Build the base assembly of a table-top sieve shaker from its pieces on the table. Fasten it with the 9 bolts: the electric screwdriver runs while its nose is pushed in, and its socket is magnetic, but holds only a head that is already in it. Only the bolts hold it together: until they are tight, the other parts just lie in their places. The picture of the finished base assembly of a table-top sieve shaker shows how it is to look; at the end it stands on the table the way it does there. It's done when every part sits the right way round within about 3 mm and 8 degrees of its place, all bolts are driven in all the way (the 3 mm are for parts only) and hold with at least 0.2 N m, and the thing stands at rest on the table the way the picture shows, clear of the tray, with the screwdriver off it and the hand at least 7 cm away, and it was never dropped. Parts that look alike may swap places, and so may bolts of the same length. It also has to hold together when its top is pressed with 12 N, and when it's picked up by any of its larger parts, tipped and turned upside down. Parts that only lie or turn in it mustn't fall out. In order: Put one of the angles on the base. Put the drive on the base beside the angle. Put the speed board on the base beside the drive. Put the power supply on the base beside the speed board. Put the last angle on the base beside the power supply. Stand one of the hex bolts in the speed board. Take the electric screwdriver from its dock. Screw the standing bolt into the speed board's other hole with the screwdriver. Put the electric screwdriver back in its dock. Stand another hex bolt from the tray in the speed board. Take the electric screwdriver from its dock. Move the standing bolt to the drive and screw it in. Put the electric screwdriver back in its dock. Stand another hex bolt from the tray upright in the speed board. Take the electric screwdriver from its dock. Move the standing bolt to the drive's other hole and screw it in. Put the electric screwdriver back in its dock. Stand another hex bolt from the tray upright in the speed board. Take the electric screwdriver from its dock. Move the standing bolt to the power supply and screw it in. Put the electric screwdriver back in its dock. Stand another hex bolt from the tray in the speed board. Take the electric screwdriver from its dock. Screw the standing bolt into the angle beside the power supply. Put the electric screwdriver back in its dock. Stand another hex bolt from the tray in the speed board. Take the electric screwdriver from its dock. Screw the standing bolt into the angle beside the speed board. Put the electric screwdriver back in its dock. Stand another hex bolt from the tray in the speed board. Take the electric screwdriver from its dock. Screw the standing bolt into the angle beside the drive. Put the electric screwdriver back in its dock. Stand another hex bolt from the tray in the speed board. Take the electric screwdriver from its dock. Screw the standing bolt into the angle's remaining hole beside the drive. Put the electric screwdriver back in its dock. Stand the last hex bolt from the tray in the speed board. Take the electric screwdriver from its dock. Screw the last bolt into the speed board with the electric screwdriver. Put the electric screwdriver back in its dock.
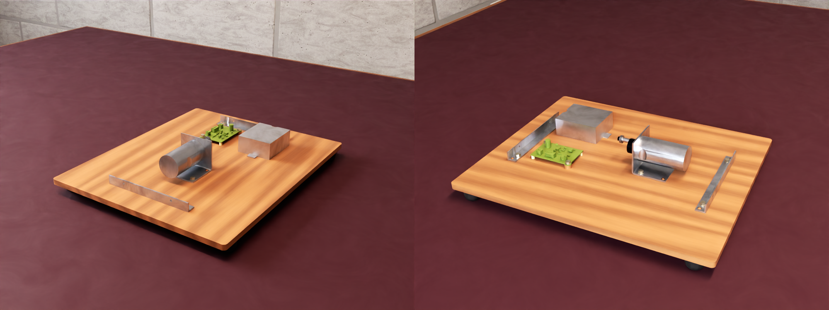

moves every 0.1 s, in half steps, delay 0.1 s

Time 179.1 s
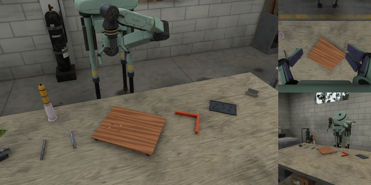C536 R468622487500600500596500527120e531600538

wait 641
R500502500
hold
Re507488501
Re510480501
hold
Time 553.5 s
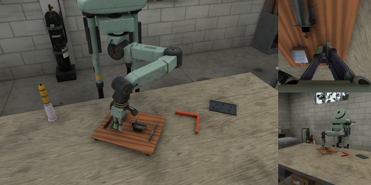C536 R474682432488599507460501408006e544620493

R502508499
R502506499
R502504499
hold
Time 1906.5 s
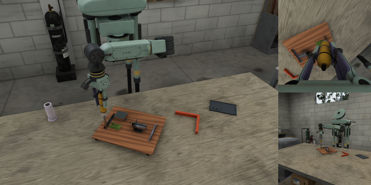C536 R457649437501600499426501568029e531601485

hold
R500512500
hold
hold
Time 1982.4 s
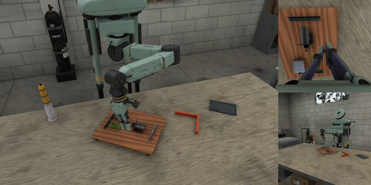C536 R480672426500600495461496408006e543620493

R466536538512502530500
R479538523507500517500
R489532513
R495524507502500503500
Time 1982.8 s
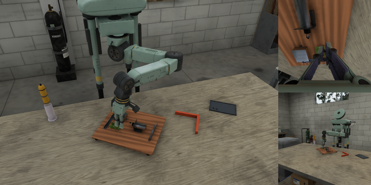C536 R475679431486599502461496408006e546628496

R499514503
hold
hold
hold
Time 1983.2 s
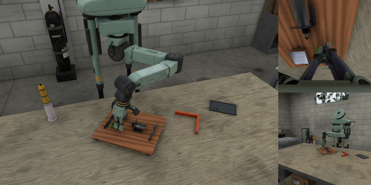C536 R475681432485599502461496408006e546630496

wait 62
R500504500
R500508500
R498508501
R500506500
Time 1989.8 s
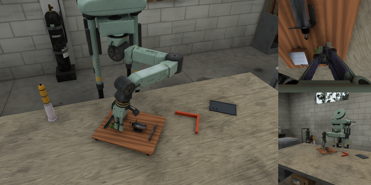C536 R475683432485599502461496408006e546630496

hold
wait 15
R497502499
hold
hold
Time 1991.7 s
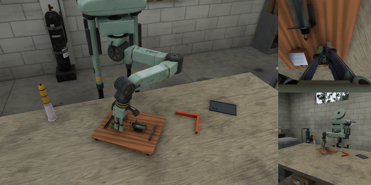C536 R474683432485599502461496408006e546630496

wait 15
R500502500
R498504501
R497506499
R499506498
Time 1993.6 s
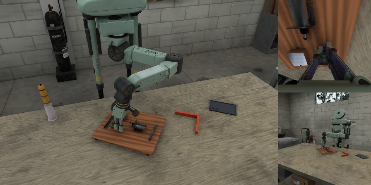C536 R474684432485599502461496408006e546631496

hold
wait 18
R501500502
R501496502
R501494502
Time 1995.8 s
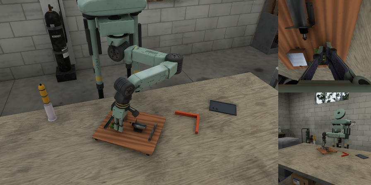C536 R474683432485599502461496408006e546631496

R500492500
R500494500
R500496500
hold
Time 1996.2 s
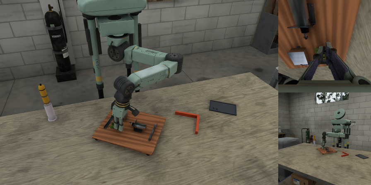C536 R474682432485599502461496408006e546630496

R500498500
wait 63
R500502500
R501506502
hold
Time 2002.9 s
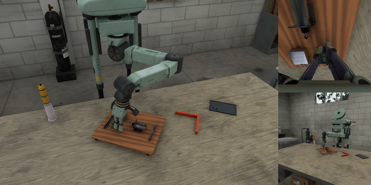C536 R474683432485599502461496408006e546630496

R500504500
hold
hold
hold
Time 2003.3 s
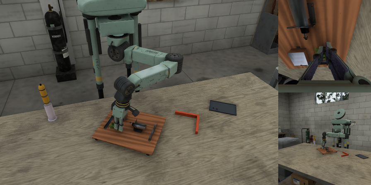C536 R474683432485599502461496408006e546630496

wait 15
R499500498501500502500
hold
hold
hold
hold
hold
hold
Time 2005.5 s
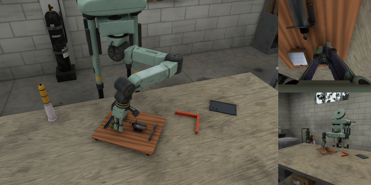C536 R474683432484599503461496408006e546631496

hold
hold
hold
hold
hold
hold
hold
hold
hold
R502500499
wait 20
R500502500
R500504500
R500506500
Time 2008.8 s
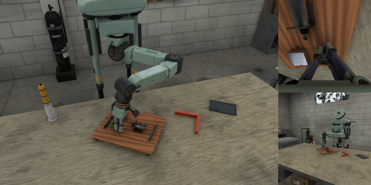C536 R475684432484599503461496408006e546631496

R500506500
R500504500
hold
hold
hold
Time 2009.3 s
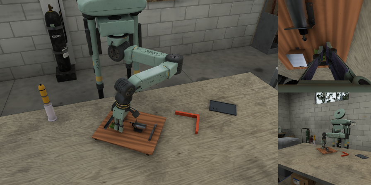C536 R475685432484599503461496408006e546631496

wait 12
R500502500
R499504498
R499504498
R500504500
hold
hold
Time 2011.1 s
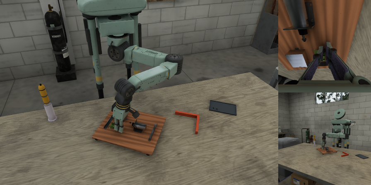C536 R474685432484599503461496408006e546631496

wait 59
R500502500500500500515
R500502500500500500505
hold
hold
hold
R500502500
hold
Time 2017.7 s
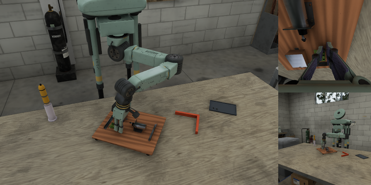C536 R474685432484599503461496408010e546631496

R500500500
R500498500
R498492501e499504498
R498486501
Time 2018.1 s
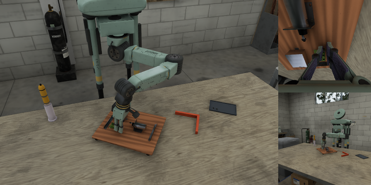C536 R474685432484599503461496408011e546632496

R500484500
R502482499
R502488499
R500494500
